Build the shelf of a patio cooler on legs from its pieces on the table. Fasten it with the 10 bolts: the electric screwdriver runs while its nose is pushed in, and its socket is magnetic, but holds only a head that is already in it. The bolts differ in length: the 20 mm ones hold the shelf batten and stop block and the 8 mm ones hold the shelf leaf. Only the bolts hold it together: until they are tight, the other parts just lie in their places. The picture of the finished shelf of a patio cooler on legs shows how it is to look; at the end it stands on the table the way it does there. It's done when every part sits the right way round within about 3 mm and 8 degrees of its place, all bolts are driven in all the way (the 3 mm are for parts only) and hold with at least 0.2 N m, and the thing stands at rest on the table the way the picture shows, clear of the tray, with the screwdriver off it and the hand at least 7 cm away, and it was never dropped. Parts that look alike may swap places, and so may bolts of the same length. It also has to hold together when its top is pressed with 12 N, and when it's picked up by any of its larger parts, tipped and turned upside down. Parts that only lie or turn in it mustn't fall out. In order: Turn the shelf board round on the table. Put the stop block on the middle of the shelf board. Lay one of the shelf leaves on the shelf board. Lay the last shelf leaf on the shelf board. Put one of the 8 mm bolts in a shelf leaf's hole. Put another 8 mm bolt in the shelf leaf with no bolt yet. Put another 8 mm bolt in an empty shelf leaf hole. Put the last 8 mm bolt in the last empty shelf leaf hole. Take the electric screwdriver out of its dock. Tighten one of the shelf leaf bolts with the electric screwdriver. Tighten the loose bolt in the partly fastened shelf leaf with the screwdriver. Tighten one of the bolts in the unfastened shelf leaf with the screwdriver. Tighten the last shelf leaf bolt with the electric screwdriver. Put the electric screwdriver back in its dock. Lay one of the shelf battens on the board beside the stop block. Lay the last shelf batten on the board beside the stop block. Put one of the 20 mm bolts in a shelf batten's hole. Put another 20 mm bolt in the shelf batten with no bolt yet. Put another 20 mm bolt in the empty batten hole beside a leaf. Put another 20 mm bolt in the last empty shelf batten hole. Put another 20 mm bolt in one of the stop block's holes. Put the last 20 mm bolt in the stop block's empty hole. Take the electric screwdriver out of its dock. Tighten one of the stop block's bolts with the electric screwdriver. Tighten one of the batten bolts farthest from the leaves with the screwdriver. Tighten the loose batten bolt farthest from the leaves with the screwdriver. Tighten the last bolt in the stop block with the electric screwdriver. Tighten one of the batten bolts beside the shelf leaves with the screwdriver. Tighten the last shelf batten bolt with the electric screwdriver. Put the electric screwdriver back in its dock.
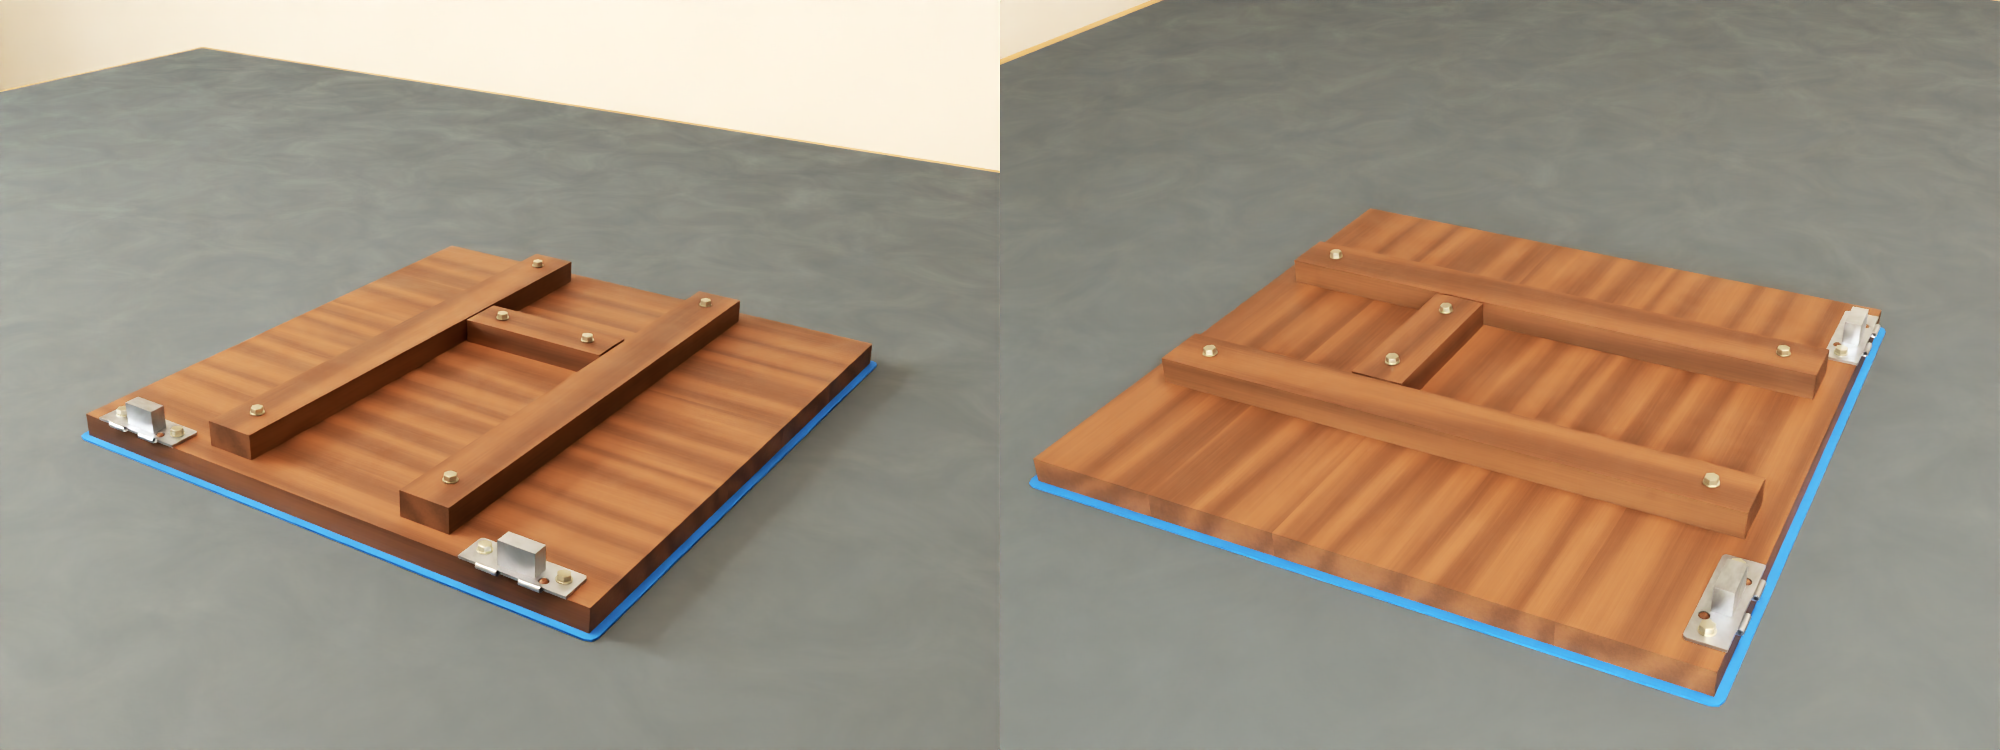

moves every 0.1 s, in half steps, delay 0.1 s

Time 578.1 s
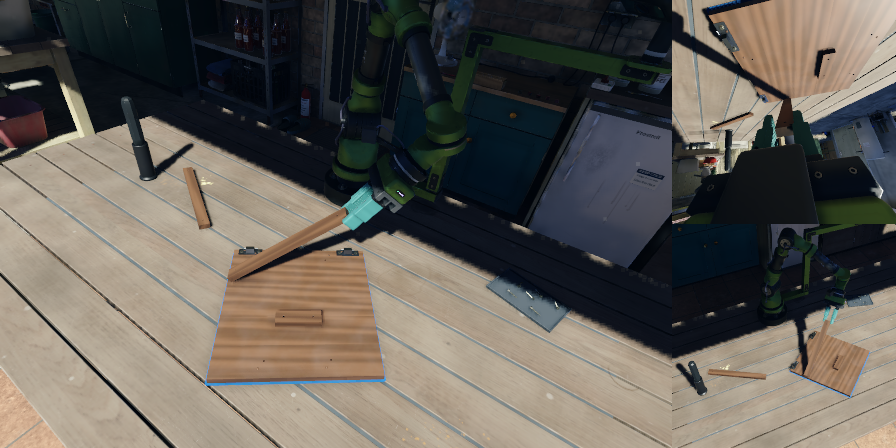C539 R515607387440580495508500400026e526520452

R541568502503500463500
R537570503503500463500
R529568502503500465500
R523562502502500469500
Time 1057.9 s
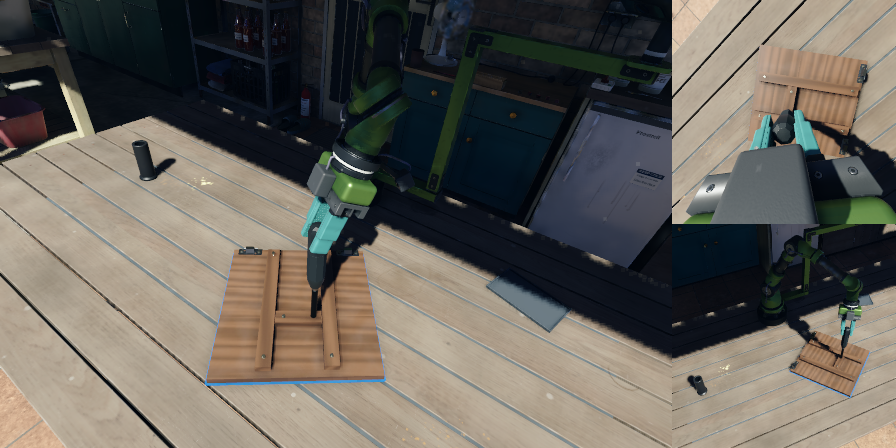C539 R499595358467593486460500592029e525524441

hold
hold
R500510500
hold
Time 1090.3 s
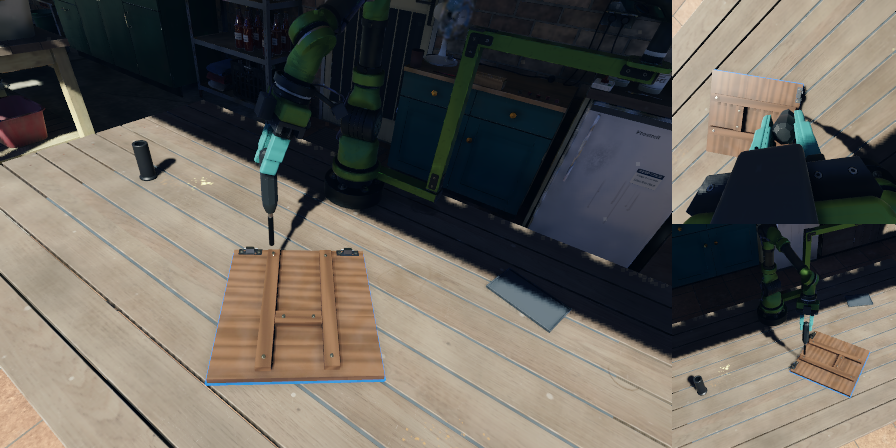C539 R474586396467593485460500592029e523516475

R505522503
R502516502
R500512502
R500508500
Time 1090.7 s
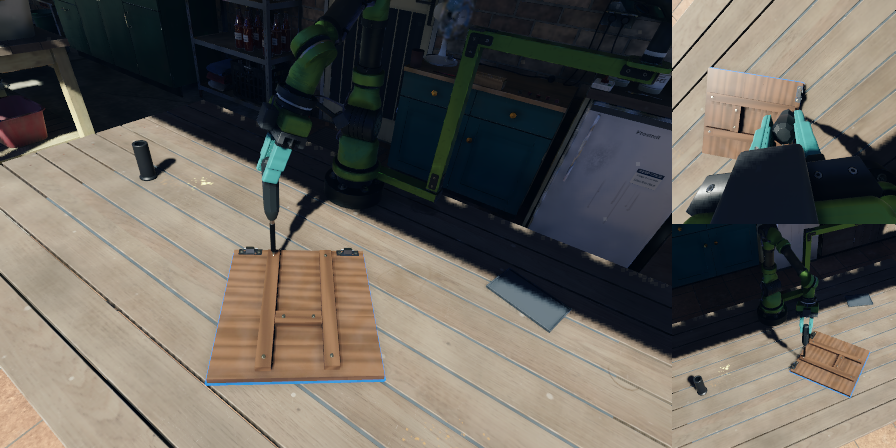C539 R475591397467593485460500592029e523516474

hold
hold
hold
hold
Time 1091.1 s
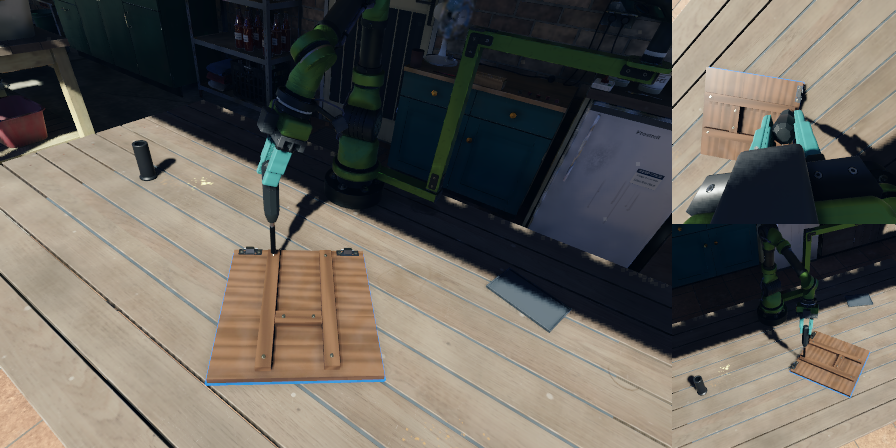C539 R475592397467593485460500592029e522516474

hold
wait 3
R500500502
R500504502
R500510500
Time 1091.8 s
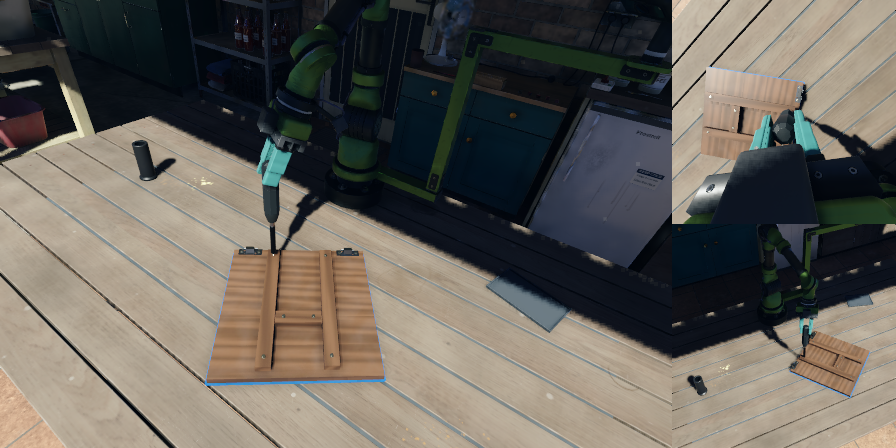C539 R475592397467593485460500592029e523516474

R500512500
R500514500
hold
hold
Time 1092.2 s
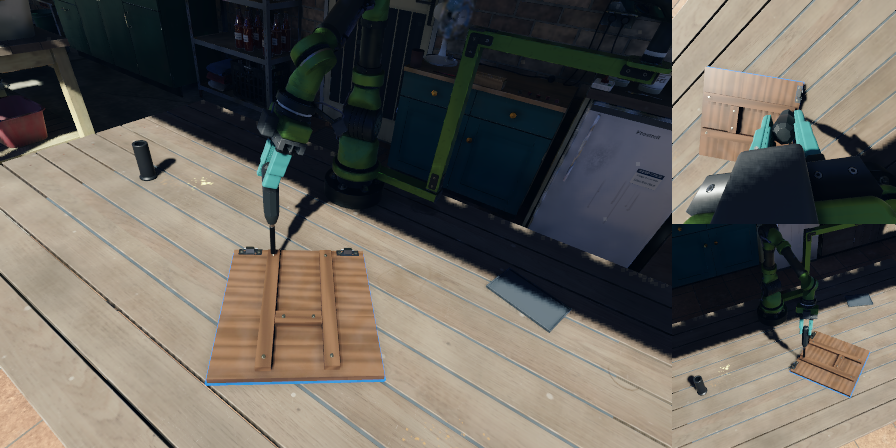C539 R475594397466593486460500592029e522516474

hold
R500510502
hold
R500510502
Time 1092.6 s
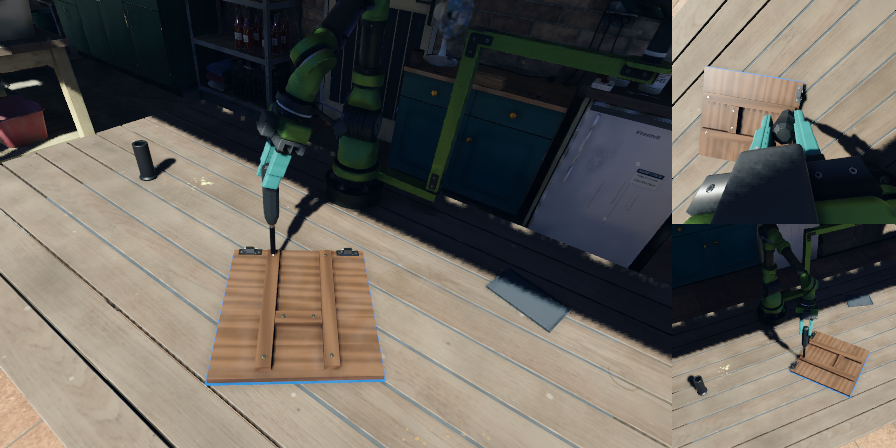C539 R475594397466593485460500592029e522516474

R500512500
hold
hold
hold
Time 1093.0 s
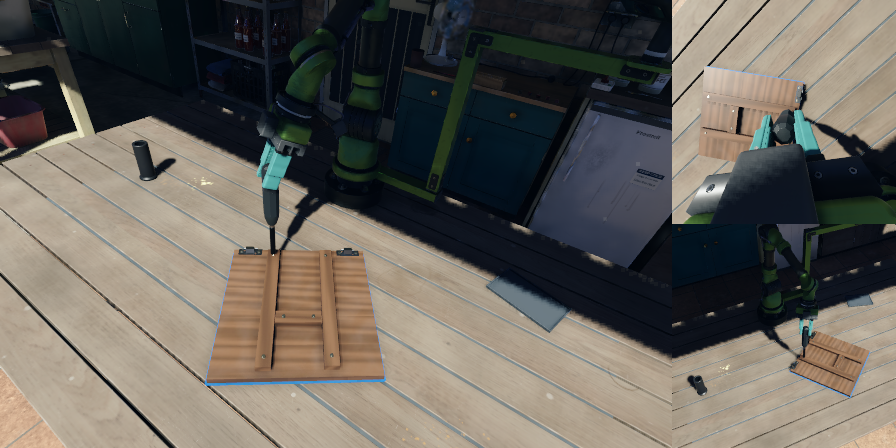C539 R475594397467593486460500592029e522516473

hold
hold
hold
hold
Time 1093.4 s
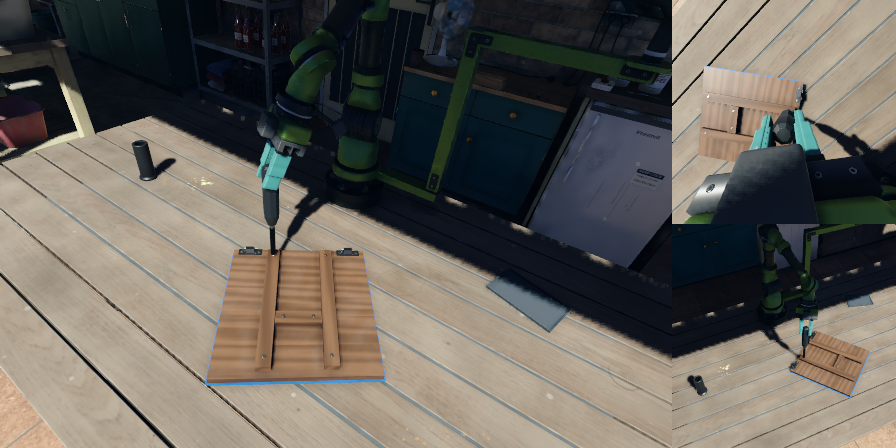C539 R475594397467593486460500592029e522516473

hold
hold
hold
hold
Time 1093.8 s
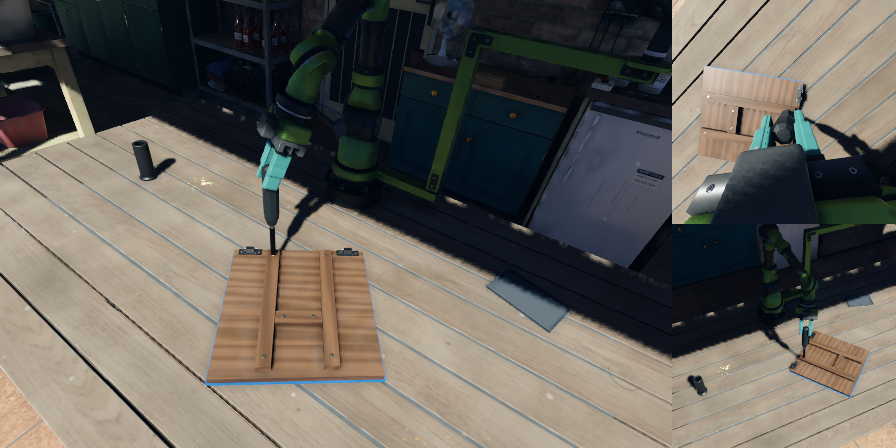C539 R475594397467593486460500592029e522516473

hold
R500510502
R500512502
hold
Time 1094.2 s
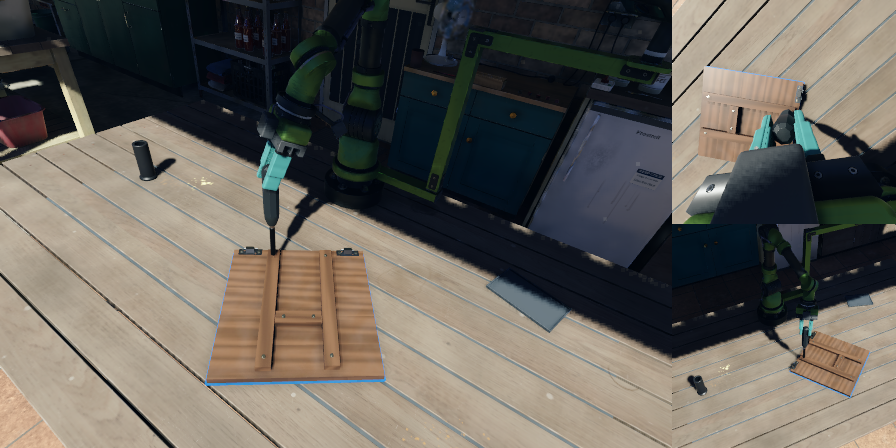C539 R475595397467593485460500591029e522516473

R500510500500500500500
hold
R500512500
hold
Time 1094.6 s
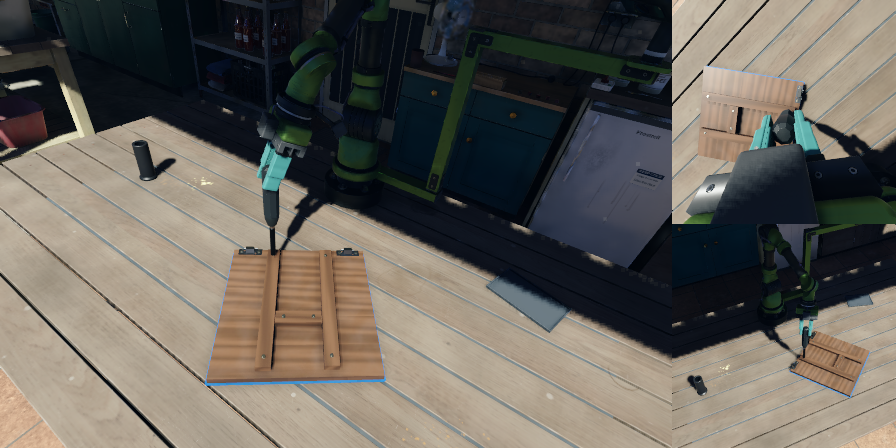C539 R475595397466593486460500591029e522516473

hold
hold
hold
hold
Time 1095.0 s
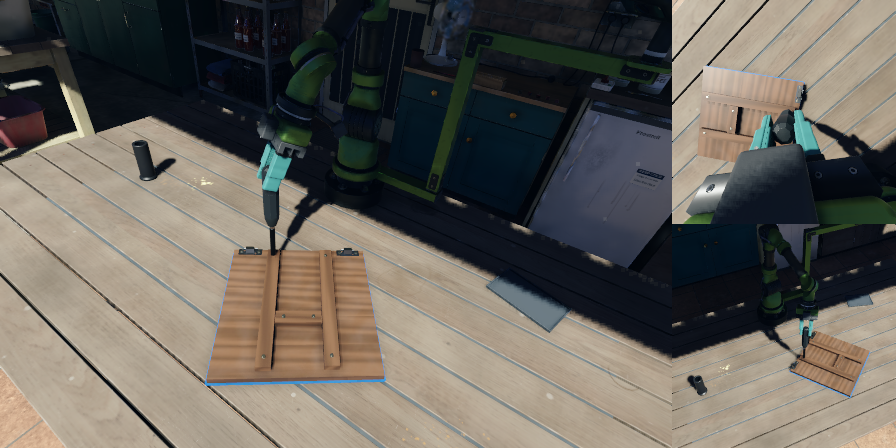C539 R475595397466593486460500591029e522516473

hold
R500512502
hold
hold
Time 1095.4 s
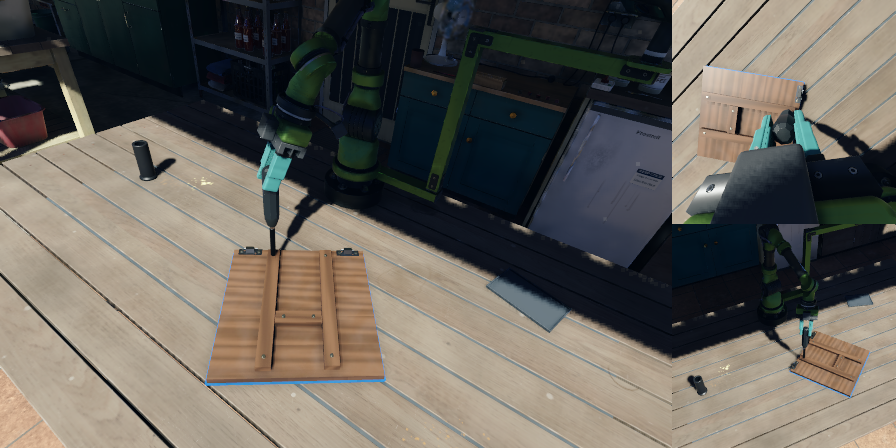C539 R475595397466593486459500591029e522516473

hold
hold
hold
hold
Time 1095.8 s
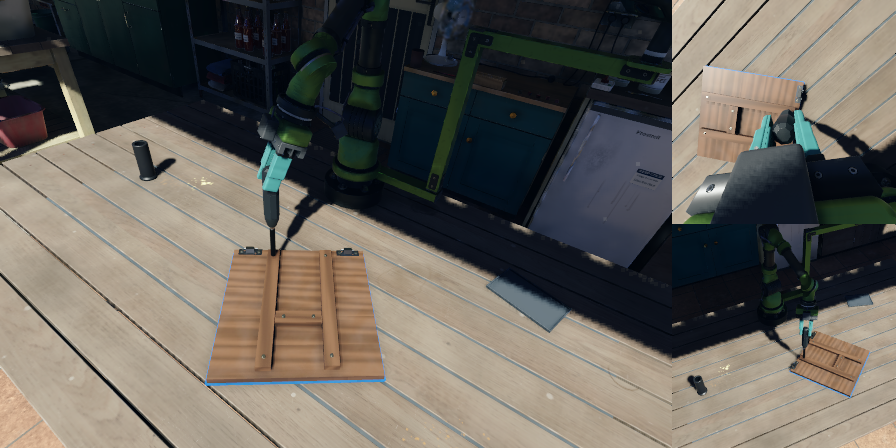C539 R475595397466593485460500591029e522516473

hold
hold
R498510500
hold
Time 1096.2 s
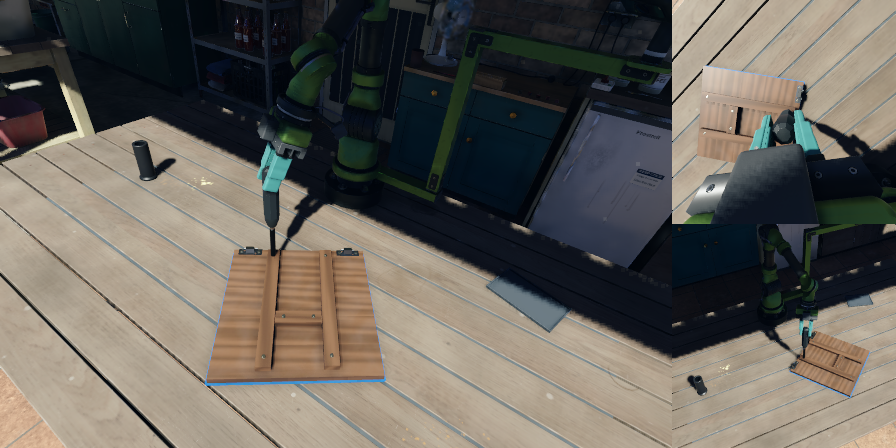C539 R475595397466593485459500591029e522516473

R498512502
R500510502
hold
hold
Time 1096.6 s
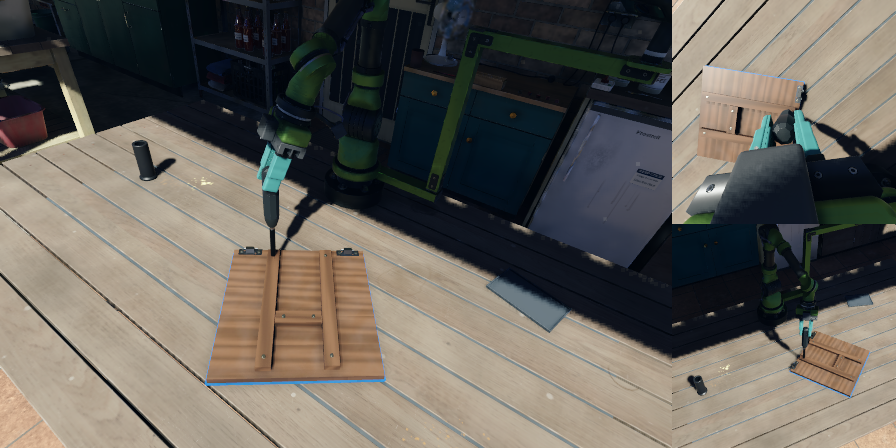C539 R475595397467593485460500591029e522516473

hold
hold
hold
hold
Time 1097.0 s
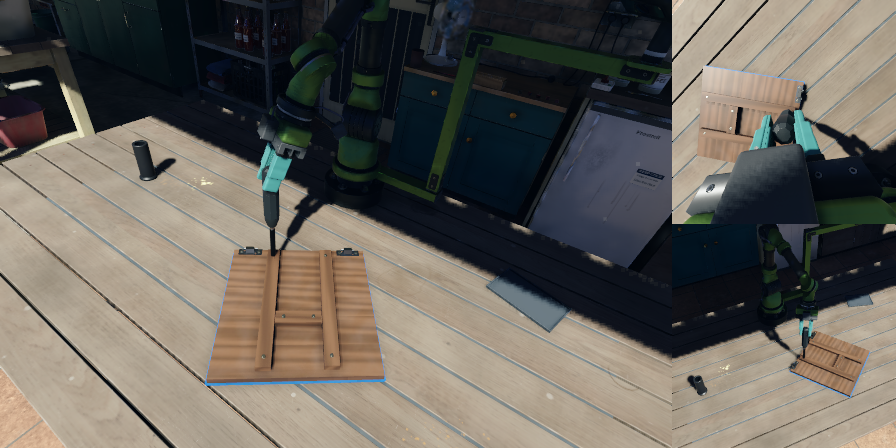C539 R475595397466593485460500591029e522516473

hold
hold
hold
hold
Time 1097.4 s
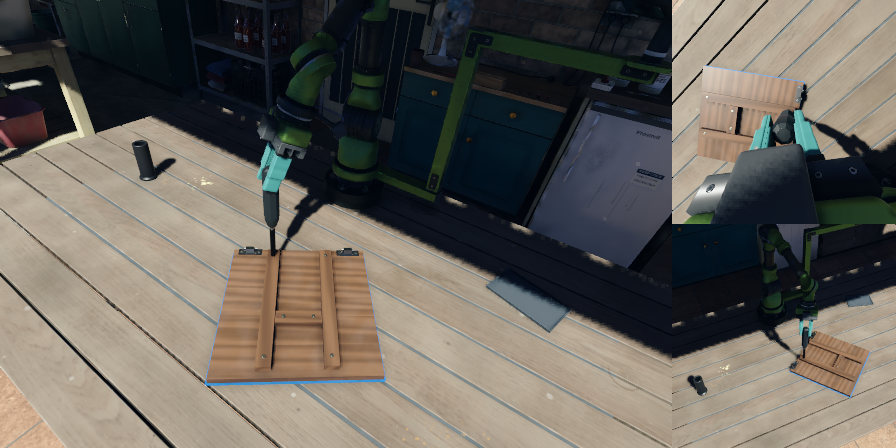C539 R475595397466593485460500591029e522516473

hold
hold
hold
hold
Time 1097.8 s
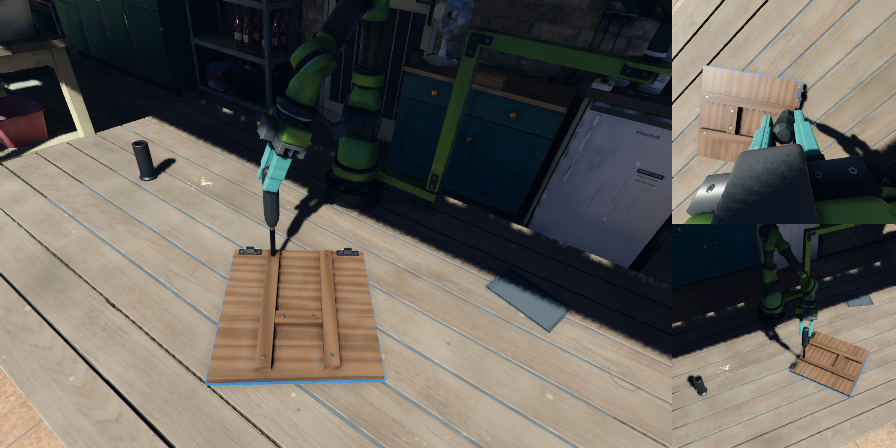C539 R475595397466593485460500591029e522516473

hold
hold
hold
hold
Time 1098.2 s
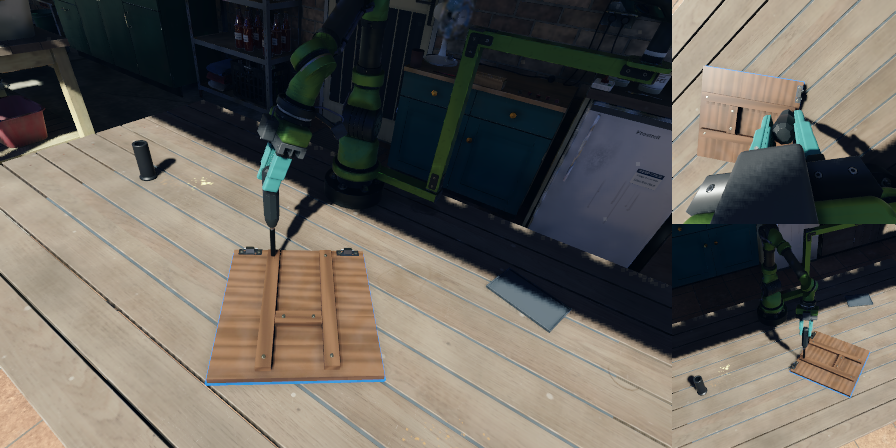C539 R475595397466593485460500591029e522516473

hold
R500506502
R500500502
R500488502
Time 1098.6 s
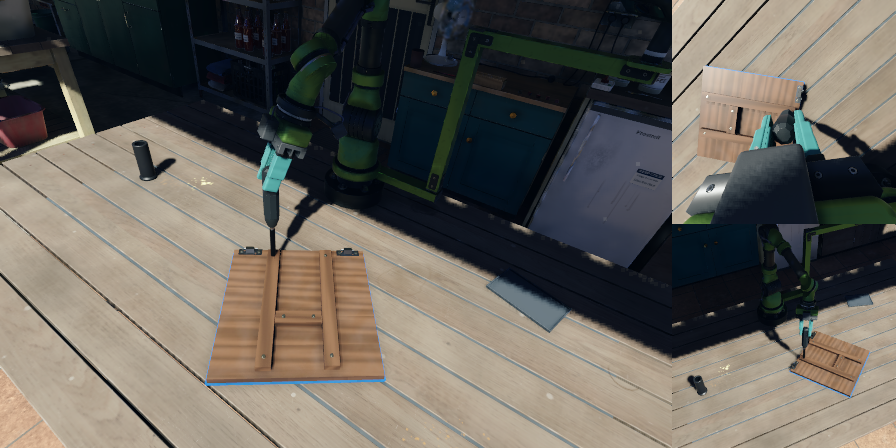C539 R475595397466593485460500591029e522516473

R500474502
R495454505
R486442511
R471440520
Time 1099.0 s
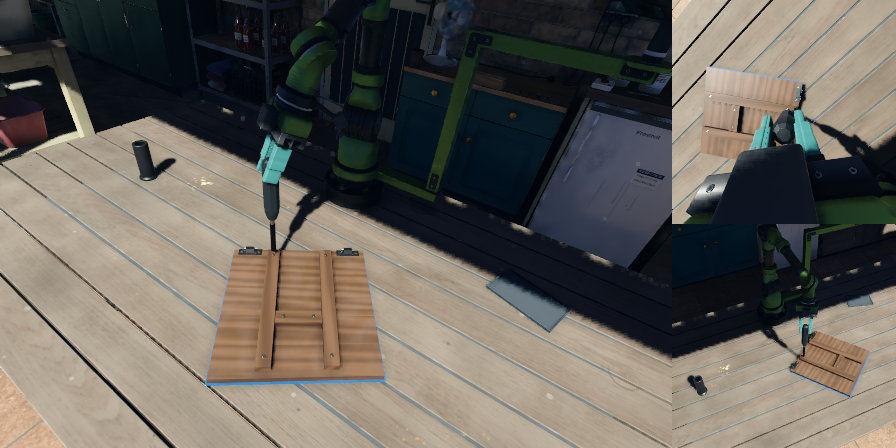C539 R475591397467593485460500591029e523516475

R455444531
R443450542
R434458550
R427466553
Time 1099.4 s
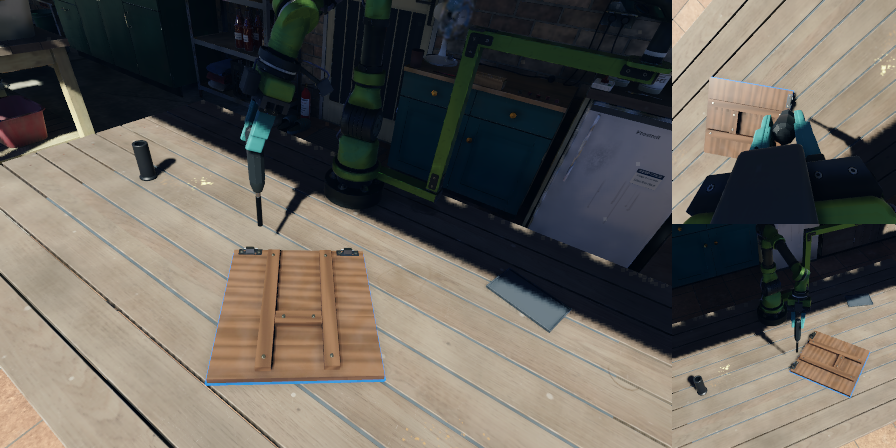C539 R465578404467593485459500591029e524516479

R427472555500500500500
R425478556
R426484557
R424484558
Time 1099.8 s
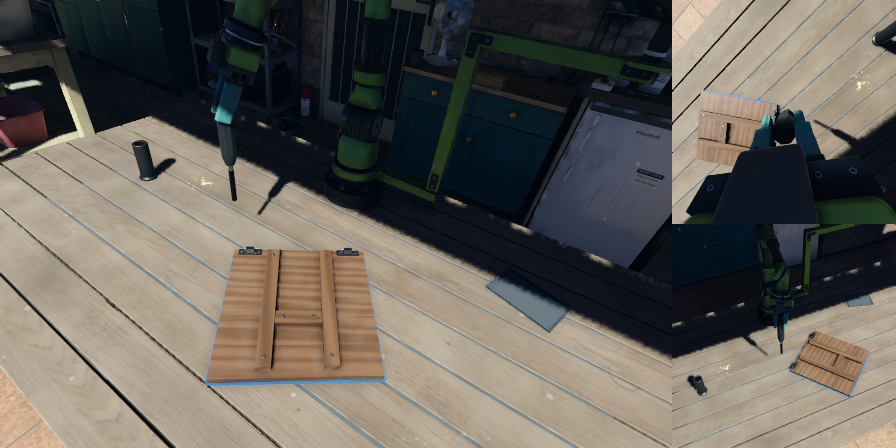C539 R452572415467593485459500591029e524516480

R424482558
R426482557
R426484557
R426486557
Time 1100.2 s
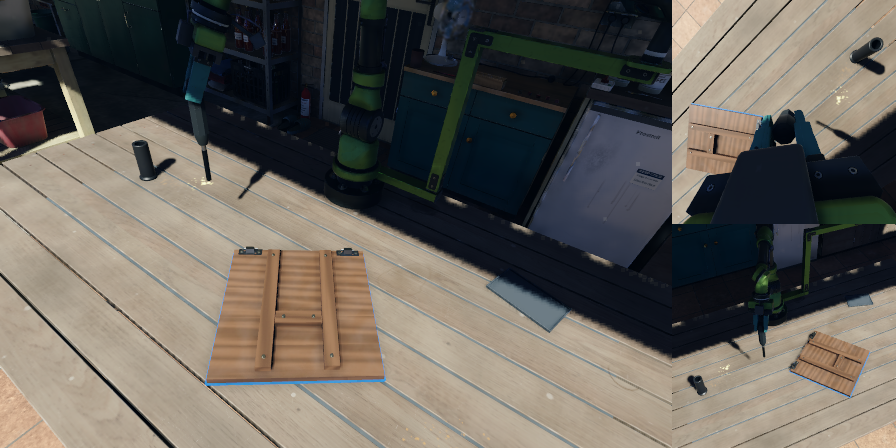C539 R435569427467593485459500591029e520516476

R426490559
R426494559
R424494560
R424492558
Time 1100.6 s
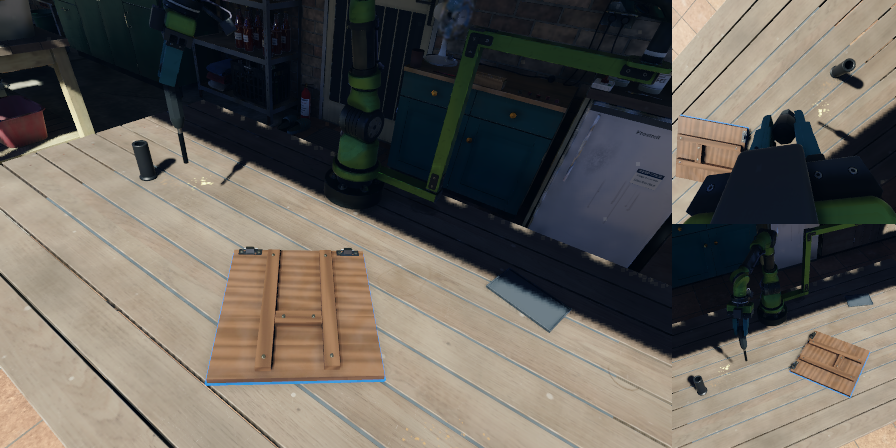C539 R418566440467593485459500591029e511517469

R424494558e431520483
R424496558
R424500560500500500500
R425502562
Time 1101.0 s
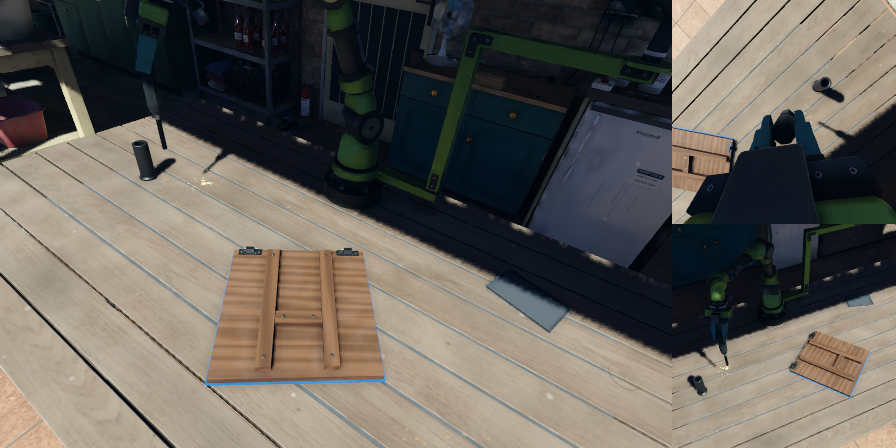C539 R399565455467593485459500591029e496522464

R425502562
R428502557
R432506550
R445516541
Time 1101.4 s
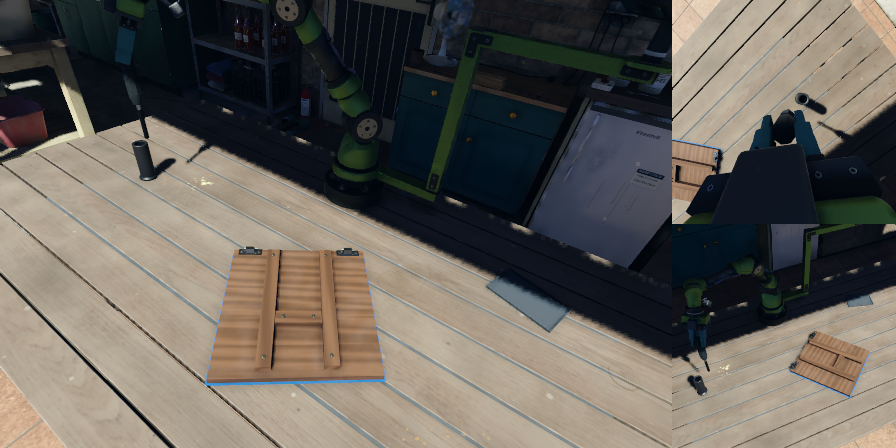C539 R385566467467593485459500591029e477531467

R465530529
R481538516
R493544507
R500546500
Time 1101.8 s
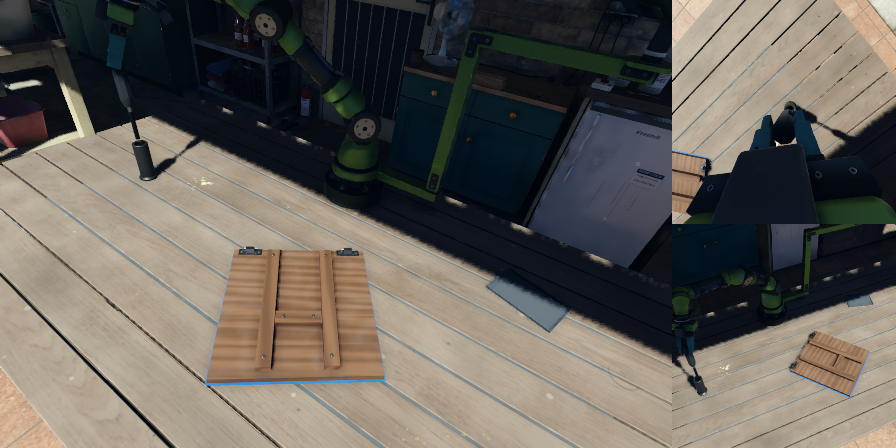C539 R375572475467593485459500591029e468539471

R502546500
R502546500
R502548500
R500546500
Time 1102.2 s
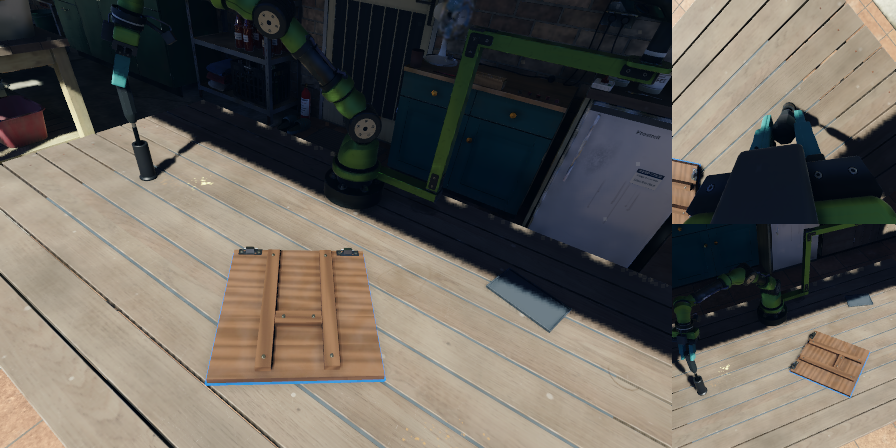C539 R374583475466593485459500591029e470537469

R498546500
R498544500
R500540500
R502530500
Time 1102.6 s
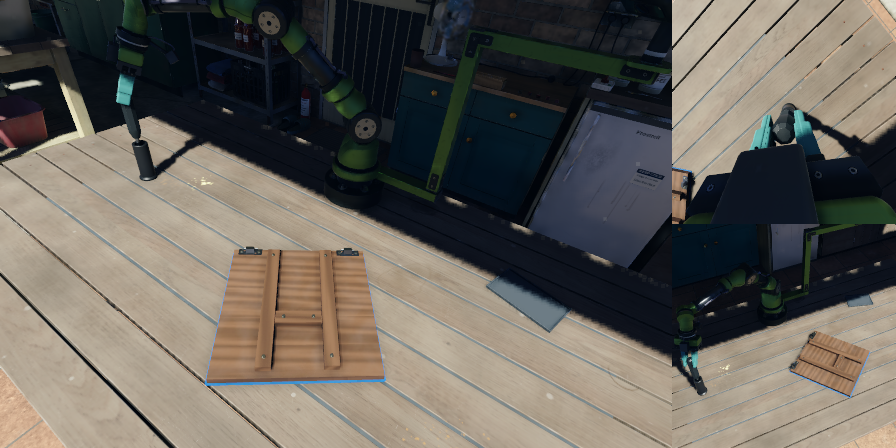C539 R374594475466593485459500591029e470537469

R502518500
R502510500
R502506498
R500504498
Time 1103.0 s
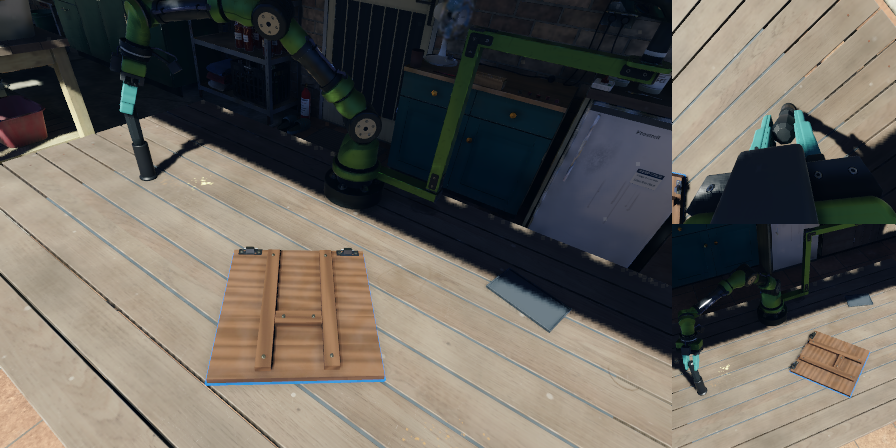C539 R374599475467593485459500591029e470537468

hold
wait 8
R499502496498500500521
hold
hold
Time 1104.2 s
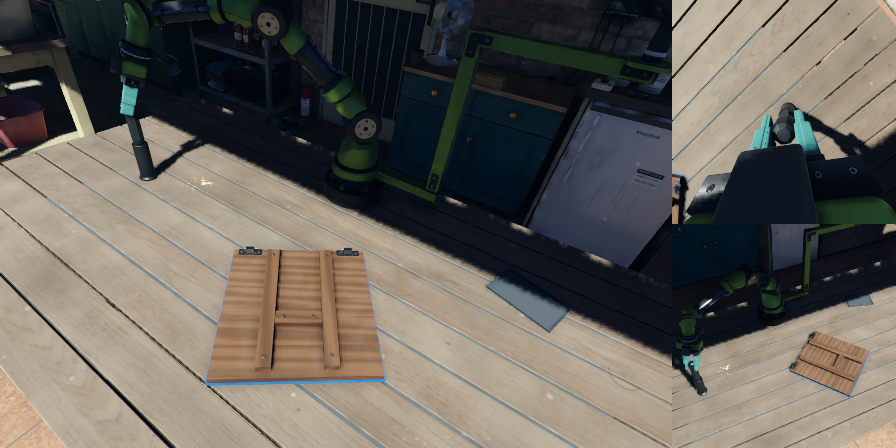C539 R375599476467593486459500591029e470538468

hold
hold
hold
R500498502
